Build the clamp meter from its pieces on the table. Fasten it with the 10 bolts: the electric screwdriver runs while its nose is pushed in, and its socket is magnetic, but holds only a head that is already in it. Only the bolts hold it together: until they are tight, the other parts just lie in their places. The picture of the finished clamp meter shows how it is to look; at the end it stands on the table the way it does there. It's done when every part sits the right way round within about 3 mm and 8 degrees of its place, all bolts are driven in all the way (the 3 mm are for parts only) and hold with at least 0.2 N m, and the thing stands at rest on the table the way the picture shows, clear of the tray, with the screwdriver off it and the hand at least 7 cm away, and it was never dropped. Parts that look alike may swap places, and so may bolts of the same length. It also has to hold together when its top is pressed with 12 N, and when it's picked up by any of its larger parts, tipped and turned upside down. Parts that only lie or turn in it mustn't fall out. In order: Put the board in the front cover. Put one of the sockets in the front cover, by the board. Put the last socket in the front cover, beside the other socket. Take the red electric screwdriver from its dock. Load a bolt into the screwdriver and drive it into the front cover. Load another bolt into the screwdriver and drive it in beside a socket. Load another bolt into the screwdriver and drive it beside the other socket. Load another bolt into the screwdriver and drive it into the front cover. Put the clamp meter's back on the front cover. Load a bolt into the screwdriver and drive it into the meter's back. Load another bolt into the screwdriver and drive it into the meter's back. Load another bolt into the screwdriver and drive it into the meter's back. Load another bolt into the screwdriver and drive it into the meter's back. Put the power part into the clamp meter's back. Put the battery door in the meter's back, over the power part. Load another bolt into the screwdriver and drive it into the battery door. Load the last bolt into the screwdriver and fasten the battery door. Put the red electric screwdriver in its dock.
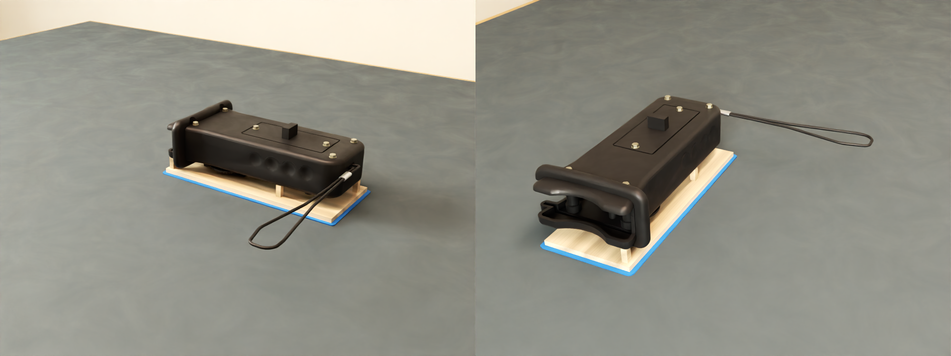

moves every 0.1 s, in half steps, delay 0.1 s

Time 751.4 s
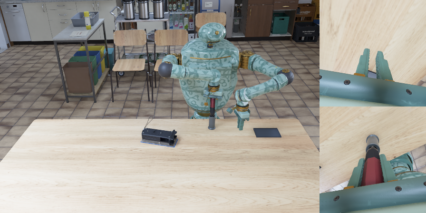C529 R574734660501600503406500535029e504662648 L609749624500600500486500599015e674682652

R500506500
R498506500
R498506500
R499504502
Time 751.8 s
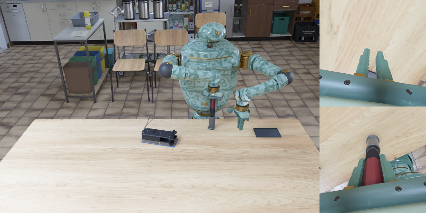C529 R574735660501600503406500535029e504663648 L609749624500600500486500599015e674682652

R499502502
R499502502
R498502500
hold
